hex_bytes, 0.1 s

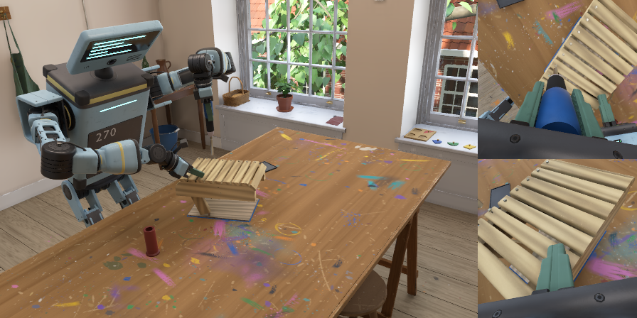R -182 681 1426, 69 60 40, 50 0 -86, 0. L -140 506 1581, 10 99 2, 12 0 -99, 36. Base. Camera 868, -2 40 92, 100 6 0

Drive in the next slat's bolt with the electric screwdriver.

800800800800800800FF781380481A800800800C2F800800800
